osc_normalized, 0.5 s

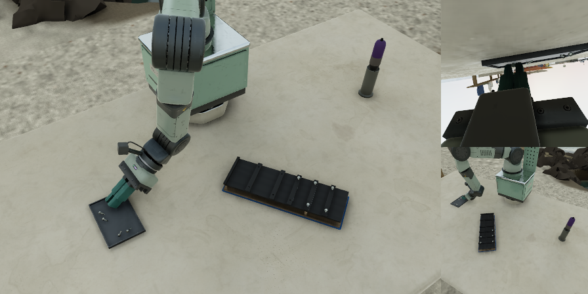R 239 -389 24, 4 -83 -55, 100 5 0, 6. Camera 944 -500 898, -59 36 -72, 53 85 -1

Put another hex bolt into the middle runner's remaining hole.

[0.212, 0.285, 0.253, 0.224, -0.002, -0.204, 1.00]
